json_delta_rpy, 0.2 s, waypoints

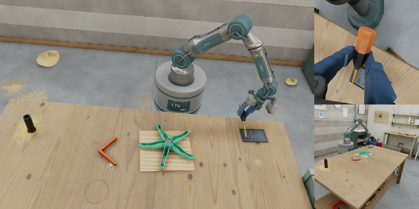R 278 396 55, -2 -30 -95, -16 94 -30, 31. Base. Camera 1503 -128 1283, -71 -1 -70, -6 100 6

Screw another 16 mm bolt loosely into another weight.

{"arm": {"position": {"x": -0.9, "y": -0.7, "z": 4.7}, "rotation": {"roll": -0.1, "pitch": 0.0, "yaw": 0.0}, "grip": 0.24}, "base": {"forward": 0.0, "left": 0.5, "turn_left": 0.0}}
